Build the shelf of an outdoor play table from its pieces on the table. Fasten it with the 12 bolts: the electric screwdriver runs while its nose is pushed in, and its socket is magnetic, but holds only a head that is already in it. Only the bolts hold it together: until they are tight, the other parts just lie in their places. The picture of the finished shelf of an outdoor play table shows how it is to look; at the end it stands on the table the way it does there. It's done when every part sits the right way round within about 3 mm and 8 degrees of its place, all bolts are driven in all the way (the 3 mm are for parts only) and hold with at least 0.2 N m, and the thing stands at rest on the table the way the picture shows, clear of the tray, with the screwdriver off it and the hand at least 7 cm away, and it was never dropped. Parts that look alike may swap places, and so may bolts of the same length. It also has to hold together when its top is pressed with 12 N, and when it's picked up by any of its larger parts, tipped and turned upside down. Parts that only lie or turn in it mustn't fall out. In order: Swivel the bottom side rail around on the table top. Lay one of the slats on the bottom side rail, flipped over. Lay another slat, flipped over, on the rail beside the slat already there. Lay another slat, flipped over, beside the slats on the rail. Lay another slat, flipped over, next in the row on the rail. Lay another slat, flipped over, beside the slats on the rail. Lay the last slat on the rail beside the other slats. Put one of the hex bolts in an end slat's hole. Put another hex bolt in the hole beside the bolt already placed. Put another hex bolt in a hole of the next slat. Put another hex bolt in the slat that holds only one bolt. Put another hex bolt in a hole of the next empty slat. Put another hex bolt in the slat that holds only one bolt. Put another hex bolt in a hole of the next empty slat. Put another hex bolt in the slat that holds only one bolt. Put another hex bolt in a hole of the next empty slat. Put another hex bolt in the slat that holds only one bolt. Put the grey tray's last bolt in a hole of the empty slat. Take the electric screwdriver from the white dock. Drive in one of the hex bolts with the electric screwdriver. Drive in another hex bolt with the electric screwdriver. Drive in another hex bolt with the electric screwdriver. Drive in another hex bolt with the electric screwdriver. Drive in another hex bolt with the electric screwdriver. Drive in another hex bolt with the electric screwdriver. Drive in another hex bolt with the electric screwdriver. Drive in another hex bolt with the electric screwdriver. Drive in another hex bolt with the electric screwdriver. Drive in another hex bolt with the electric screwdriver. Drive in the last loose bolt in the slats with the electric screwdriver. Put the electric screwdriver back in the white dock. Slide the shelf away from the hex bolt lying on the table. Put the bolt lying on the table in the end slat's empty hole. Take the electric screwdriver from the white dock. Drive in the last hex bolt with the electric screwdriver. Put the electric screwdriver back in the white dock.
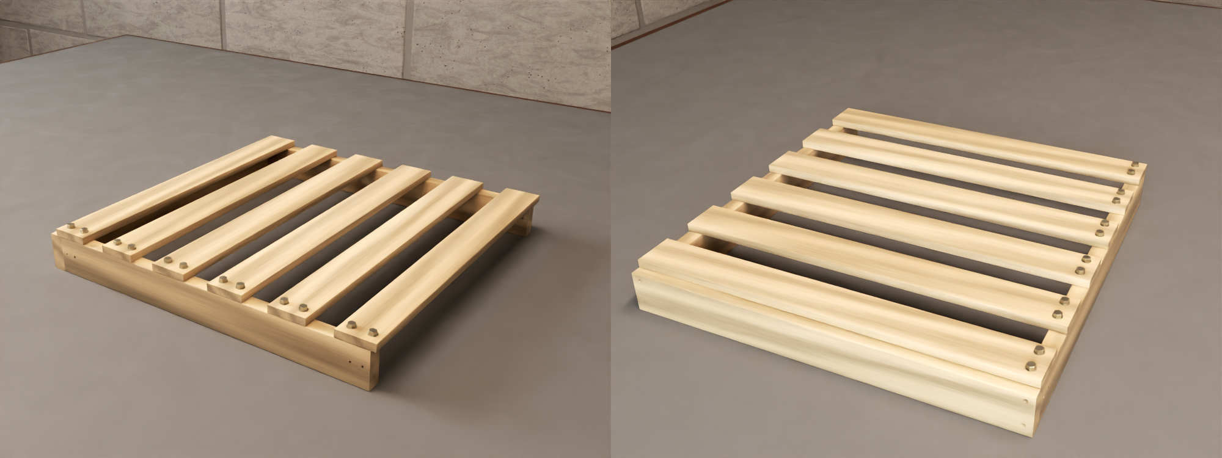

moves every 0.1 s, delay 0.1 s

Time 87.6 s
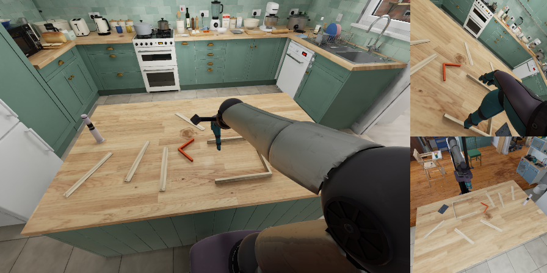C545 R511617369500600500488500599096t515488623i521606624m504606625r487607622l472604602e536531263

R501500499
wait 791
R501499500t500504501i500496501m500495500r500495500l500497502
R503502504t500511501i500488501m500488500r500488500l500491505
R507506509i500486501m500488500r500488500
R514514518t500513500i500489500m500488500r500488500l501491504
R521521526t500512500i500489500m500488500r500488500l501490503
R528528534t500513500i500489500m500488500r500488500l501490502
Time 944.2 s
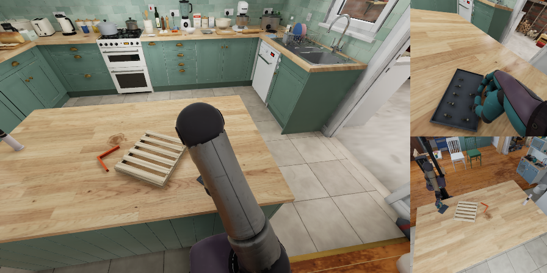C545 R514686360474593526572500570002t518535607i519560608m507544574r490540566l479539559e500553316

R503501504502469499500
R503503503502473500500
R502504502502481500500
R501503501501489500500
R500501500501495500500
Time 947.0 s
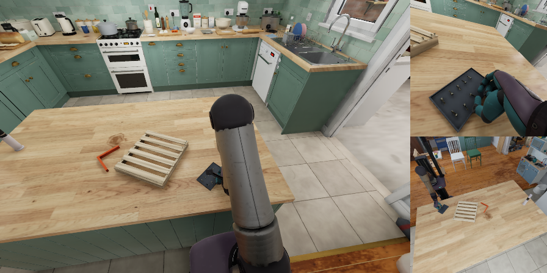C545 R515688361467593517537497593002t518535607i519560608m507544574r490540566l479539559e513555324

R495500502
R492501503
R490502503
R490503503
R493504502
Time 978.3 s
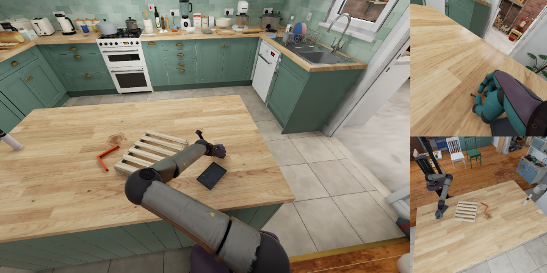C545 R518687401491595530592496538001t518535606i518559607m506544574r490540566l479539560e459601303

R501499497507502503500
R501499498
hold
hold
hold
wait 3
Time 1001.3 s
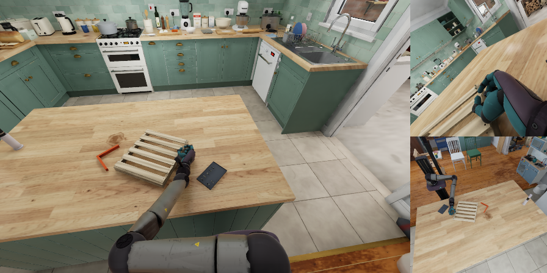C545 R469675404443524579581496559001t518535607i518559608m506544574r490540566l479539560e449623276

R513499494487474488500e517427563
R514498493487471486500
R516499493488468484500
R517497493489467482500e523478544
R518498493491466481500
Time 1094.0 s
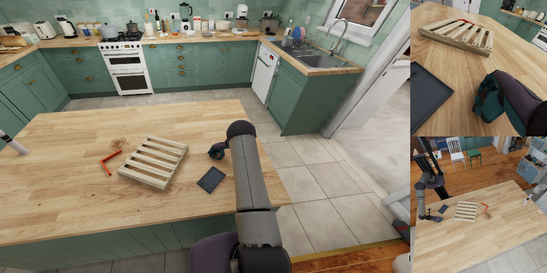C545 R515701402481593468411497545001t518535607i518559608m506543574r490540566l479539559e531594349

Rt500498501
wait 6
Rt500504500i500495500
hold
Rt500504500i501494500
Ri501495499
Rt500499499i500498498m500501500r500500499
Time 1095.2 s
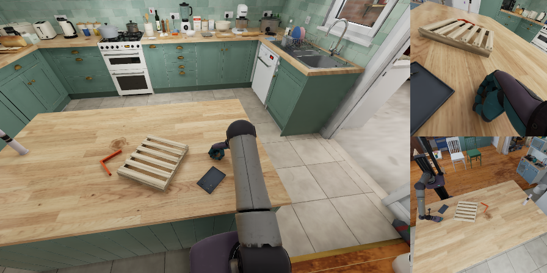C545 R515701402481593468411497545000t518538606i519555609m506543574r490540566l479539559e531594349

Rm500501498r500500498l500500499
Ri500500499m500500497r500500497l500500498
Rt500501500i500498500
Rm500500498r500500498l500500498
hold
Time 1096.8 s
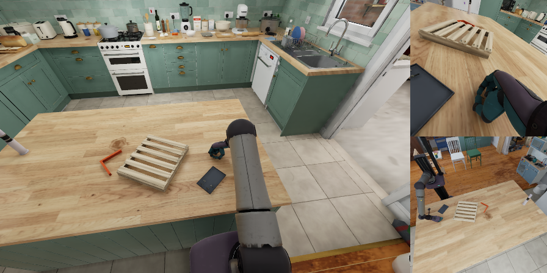C545 R515698402480593468411497545000t518538606i519553608m506544570r490541562l479539556e531592348

R501498499
hold
R501499499
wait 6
R500498499
R500498499500501500500
R498497499500503500500
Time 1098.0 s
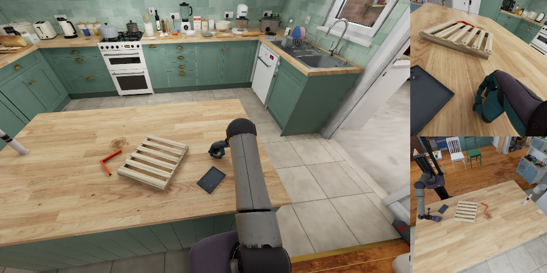C545 R515697402480593468411497545000t518538606i519553608m506544570r490541562l479539556e530591348

R495497497499507500500
R488494495499514501500
R481492492497522502500e496474491
R475490489496529504500
R471490488495534506500
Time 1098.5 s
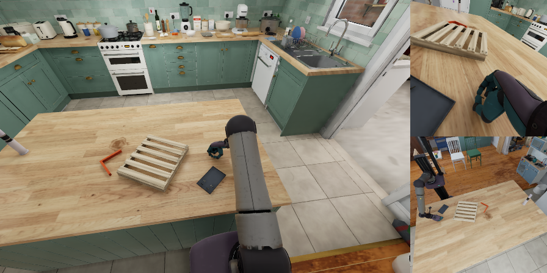C545 R510695400473592471421497562000t518538606i519553608m506544570r490541562l479539556e529583345

R470491487494536508500
R469492487494537510500
R470492486494536512500
R471493485495536513500
R471493485496535515500e491489492
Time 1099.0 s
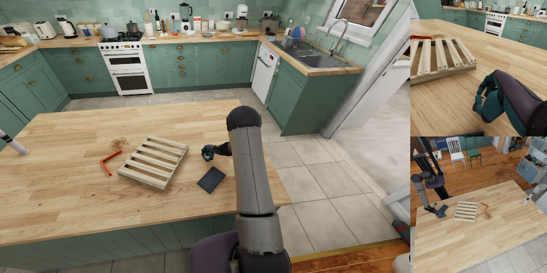C545 R495692396447583485466495594000t518538606i519553608m506544569r490541562l479539556e528572340

R471495484497535516500
R471495485499535518500
R471495485501535518500
R471495485504534519500e462512500
R471496485506534519500
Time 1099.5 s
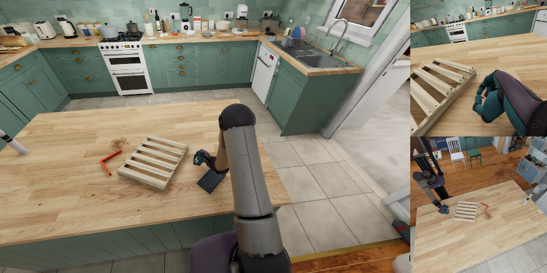C546 R482692388428568513515497599000t518538606i519553608m506544569r490541562l479539556e521575335

R471497486508533519500
R471497487510533519500
R471498487513533518500t501501500
R470498487514532517500
R471499488515530515500
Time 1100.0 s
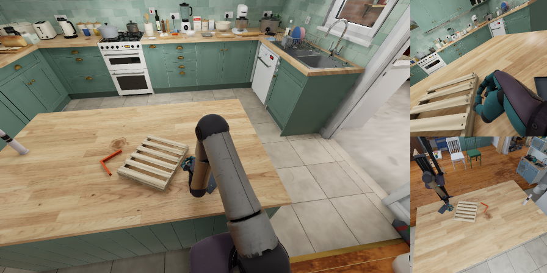C546 R468690384429543557561497579000t518538606i519553608m506544569r490541562l479539556e504586336

R474499490515527513500
R479501491513522510500
R485502493511517508500
R491502496507510505500
R495501498504505503500
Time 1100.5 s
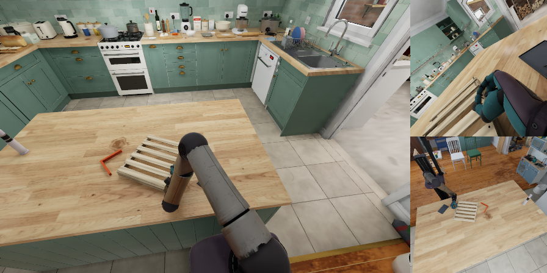C546 R459689381452517586587497549000t519538606i519553608m506544569r490541562l479539556e490604335

R499500499502502501500
hold
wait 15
R500499499
R500499500
R499500500
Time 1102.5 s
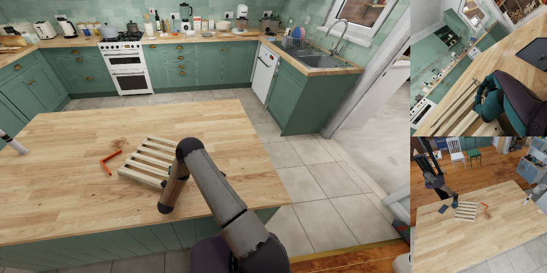C546 R457690380456512589589497545000t519538606i519553608m506544569r490541562l479539556e488607335

R499500501
R499501501
R499501501t499502499
R499501501
Ri500498499
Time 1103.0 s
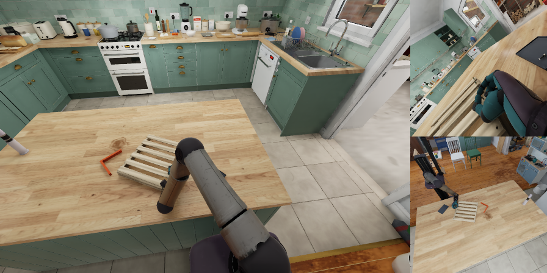C546 R456690381456512589589497545000t518538606i519553608m506544569r490541562l479539556e488608335

hold
hold
Rt501501500
hold
hold
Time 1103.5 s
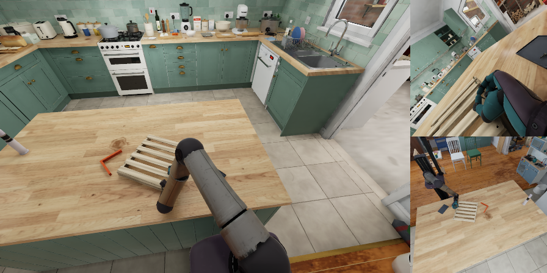C546 R456691381456512589589497545000t518538606i519553608m506544569r490541562l479539556e488608335

hold
hold
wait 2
R501498499
R502498499
R503497498
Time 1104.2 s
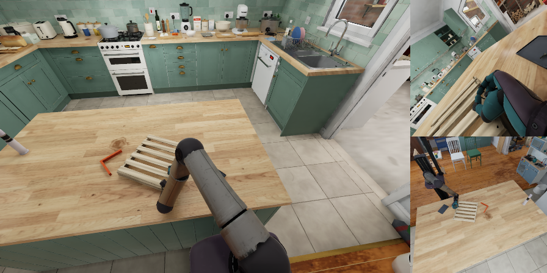C546 R456690381456512589589497545000t518538606i519553608m506544569r490541562l479539556e488608335

R503498498
R503498497
R503499497
hold
hold
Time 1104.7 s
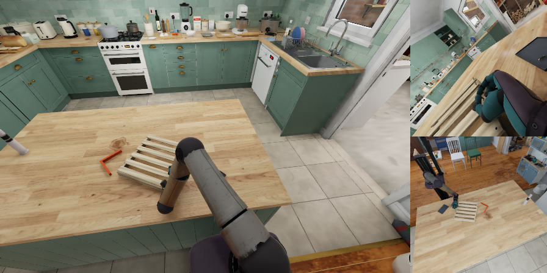C546 R457690380456512589589497545000t518538606i519553608m506544569r490541562l479539556e488608335

R501499499
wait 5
Rt500502499
hold
hold
hold
hold
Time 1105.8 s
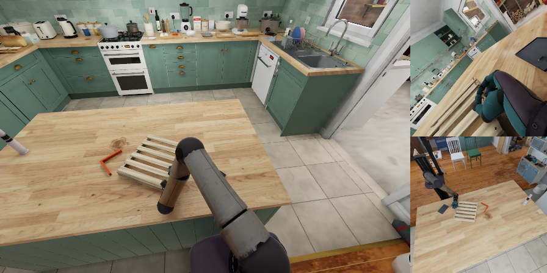C546 R457690380456512589589497545000t518538606i519553608m506544569r490541562l479539556e488608335

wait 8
R500499500
R500499501
R499499501
R499500501
R499500501
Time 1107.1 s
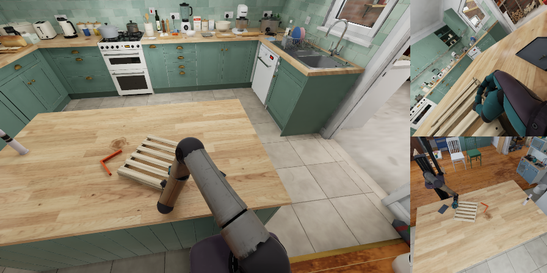C546 R457690381456512589589497545000t518538606i519553608m506544569r490541562l479539556e488608335

R499500501
hold
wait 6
R501500500
hold
R501501501
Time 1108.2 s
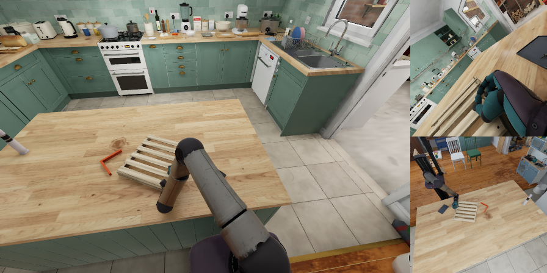C546 R456690381456512589589497545000t518538606i519553608m506544569r490541562l479539556e488608335

R502501500
R502502499
hold
R502501498i500498499
R502500498
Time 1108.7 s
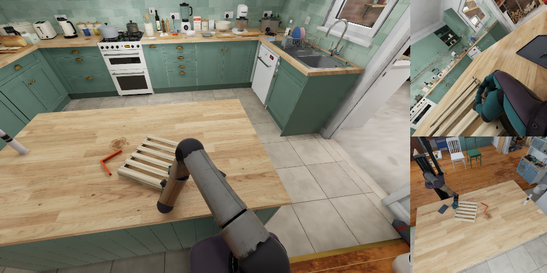C546 R456691382456512589589497545000t518539606i519551607m506544569r490541561l479539556e488609335

R502500497
hold
R501501498
R501500499
hold
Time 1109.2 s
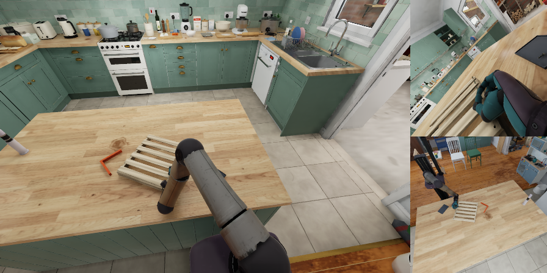C546 R457692381456513589589497545000t518539605i519550607m506544569r490541561l478539556e488609335

Rt499500500i500501500m500500501r500500501
Rt499498501i499505501m500500503r500499503l500500502
Rt500496501i499508501m500500504r500499504l500500503
Rt500496501i499507501m500500504
Rr500500502
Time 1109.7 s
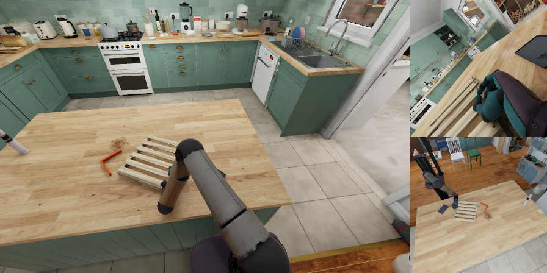C546 R457692381456512589589497545000t518538606i519555608m506544572r490540564l479539558e488609335

hold
hold
hold
hold
hold
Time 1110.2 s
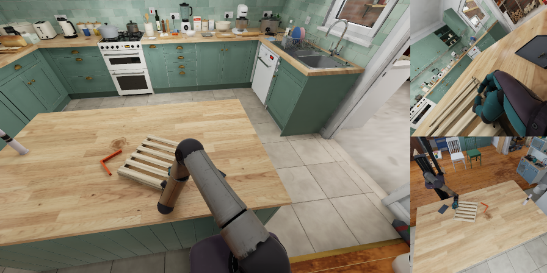C546 R457692381456512589589497545001t518535607i518559608m506544574r490540566l478539559e488609335

hold
hold
hold
hold
hold
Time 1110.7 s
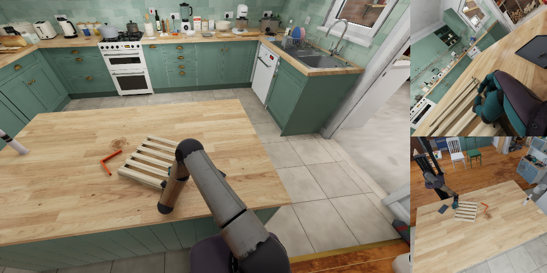C546 R457692381456512589589497545001t518535607i518559608m506544574r490540566l478539559e488609335

hold
hold
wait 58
R501499499499500500500t500498500i500502500
R503498499498498499500
R505497498496494498500t500498500
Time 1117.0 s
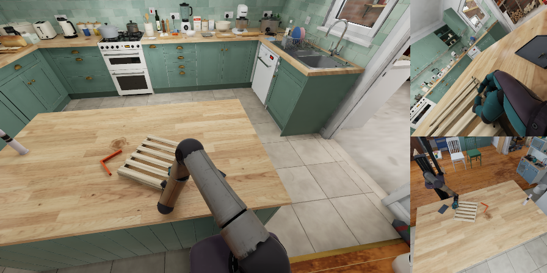C546 R457692381455514588589498545003t518534606i518560608m506544574r490540566l479539559e488609335

R508496498493488495500
R512495497489482492500
R516495497485477489500
R518496496484473486500
R519498496484471483500
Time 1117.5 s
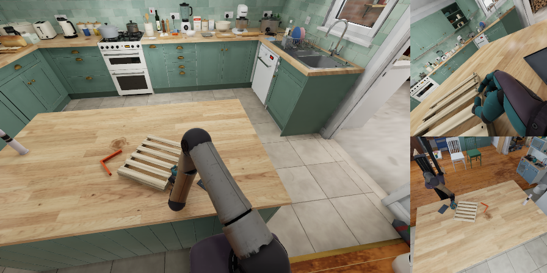C546 R461691379436534569573497569004t518533606i518561608m506544574r490540566l479539559e496594336

R519498496486470482500
R519498496488470481500
R518498496490469480500
R517498496492469480500e524465489
R517498496494468479500
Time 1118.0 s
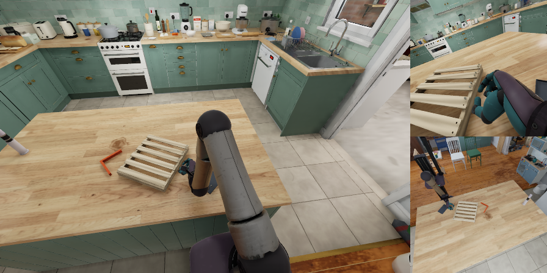C546 R467692376428561532537496593004t518533606i518561608m506544574r490540566l479539559e506579333

R517499495496468479500
R517500495498468479500
R516500495500468480500
R516500495502468481500
R516501494504467482500
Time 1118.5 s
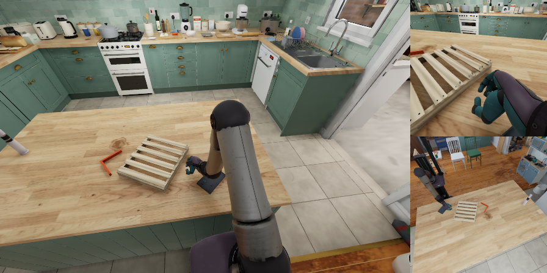C546 R475693373444583497488496599004t518533606i518561608m506544574r490540566l479539559e516568330

R516501493506467483500e516494498
R515501493507466484500
R515502492508466486500
R515502492509466487500
R516502491510465489500
